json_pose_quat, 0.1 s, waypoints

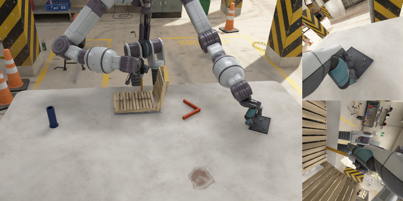R 305 -122 158, 7 89 -44, -99 2 -13, 0, tips 85 117 98, 31 59 101, 6 49 87. L 830 214 15, 12 -4 -99, 27 -96 7, 2, tips 24 -42 133, 27 -75 136, 9 -54 93. Base. Camera 1711 -815 966, -75 37 -54, 44 90 0
{"right": {"position": [0.305, -0.122, 0.158], "rotation": [0.414, -0.619, 0.581, 0.329], "gripper": 0.000, "thumb": [0.085, 0.117, 0.098], "index": [0.031, 0.059, 0.101], "middle": [0.006, 0.049, 0.087]}, "left": {"position": [0.830, 0.214, 0.015], "rotation": [0.028, 0.988, 0.138, 0.057], "gripper": 0.002, "thumb": [0.024, -0.042, 0.133], "index": [0.027, -0.075, 0.136], "middle": [0.009, -0.054, 0.093]}, "base": [0.000, 0.000, 0.000]}

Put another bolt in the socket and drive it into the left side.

{"right": {"position": [0.305, -0.123, 0.155], "rotation": [0.417, -0.618, 0.579, 0.331], "thumb": [0.083, 0.118, 0.098], "index": [0.032, 0.058, 0.097], "middle": [0.007, 0.051, 0.082]}, "left": {"position": [0.834, 0.213, 0.006], "rotation": [0.025, 0.989, 0.136, 0.057], "gripper": 0.001, "middle": [0.008, -0.054, 0.093]}, "base": [0.000, -0.001, 0.001]}
